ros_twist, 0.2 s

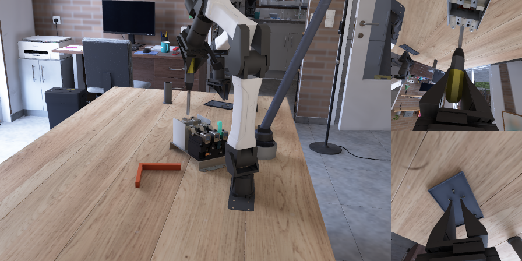R 170 -587 805, -5 3 -100, 60 80 -1, 17. L 256 20 1049, 36 -50 -79, 81 59 0, 30. Camera 65 1336 1302, 12 -94 -33, -99 -14 3

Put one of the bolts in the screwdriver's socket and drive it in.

right_twist: {linear: {x: -0.032, y: 0.008, z: -0.047}, angular: {x: 0.09, y: 0.08, z: 0.10}}
right_gripper: {position: 0.017}
left_twist: {linear: {x: 0.009, y: -0.011, z: 0.000}, angular: {x: -0.03, y: -0.04, z: -0.02}}
left_gripper: {position: 0.020}
